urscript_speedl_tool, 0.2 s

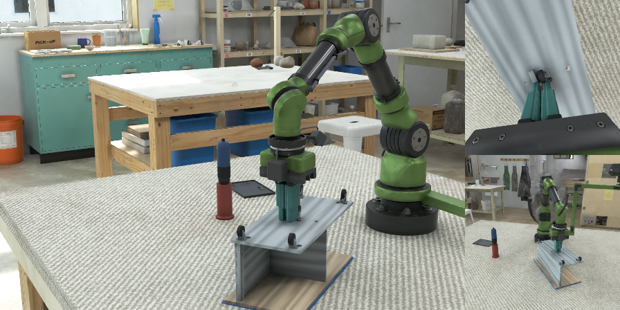R 100 401 1202, 2 100 4, 80 1 -60, 6. Camera 540, 0 23 97, 100 2 0

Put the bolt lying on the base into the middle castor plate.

speedl(in_tool([0.000, 0.000, 0.000, 0.00, 0.00, 0.00]), a=5)
rq_move(198)
